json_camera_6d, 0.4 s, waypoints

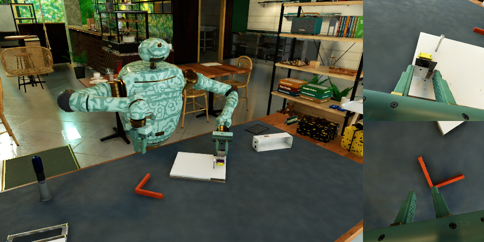R -186 128 1149, 0 92 38, 88 18 -44, 30. L 215 167 1378, -15 79 -60, -99 -7 16, 37. Base. Camera 1505, 0 -92 -39
{"right": {"position": [-0.186, 0.128, 1.149], "rotation": [0.474, -0.338, 0.813, 0.880, 0.183, -0.437], "gripper": 0.030}, "left": {"position": [0.215, 0.167, 1.378], "rotation": [-0.084, -0.610, -0.788, -0.985, -0.066, 0.156], "gripper": 0.037}, "base": [0.000, 0.000, 0.000]}

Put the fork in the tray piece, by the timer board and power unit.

{"right": {"position": [-0.186, 0.128, 1.148], "rotation": [0.474, -0.338, 0.813, 0.880, 0.183, -0.437], "gripper": 0.030}, "left": {"position": [0.215, 0.182, 1.384], "rotation": [-0.081, -0.617, -0.783, -0.986, -0.068, 0.155], "gripper": 0.000}, "base": [0.000, 0.000, 0.000]}
